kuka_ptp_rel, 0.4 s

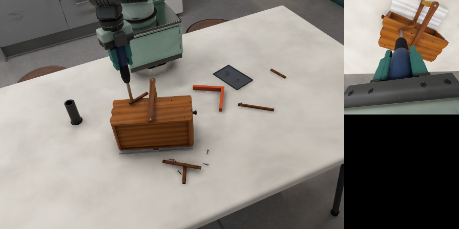R joints 21 15 -4 114 5 47 -38, 388 -198 326, 8 2 -100, -16 99 0, 34. Camera 1240 -337 920, -67 22 -70, 39 92 -8

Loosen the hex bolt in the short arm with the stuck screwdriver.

GRIP(0.0)
